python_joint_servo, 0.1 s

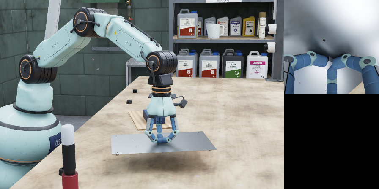R joints 32 43 62 5 63 41, 521 -344 831, 0 -5 -100, 27 -96 5, 3, tips 0 -16 132, 5 4 132, -5 4 132. Torso joints 155. Base. Camera 687 -1530 1244, -18 96 -21, 98 18 -1
arm.servo_j([0.561, 0.758, 1.085, 0.084, 1.105, 0.716])
arm.gripper.move(0.003)
arm.move_thumb(0.000, -0.016, 0.132)
arm.move_index(0.005, 0.004, 0.132)
arm.move_middle(-0.005, 0.004, 0.132)
torso.move(0.155)
base.move(0.000, 0.000, 0.000)

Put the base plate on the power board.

arm.servo_j([0.523, 0.673, 1.226, 0.090, 1.048, 0.633])
arm.gripper.move(0.000)
arm.move_thumb(0.000, -0.005, 0.125)
arm.move_index(-0.008, -0.005, 0.120)
arm.move_middle(0.008, -0.004, 0.120)
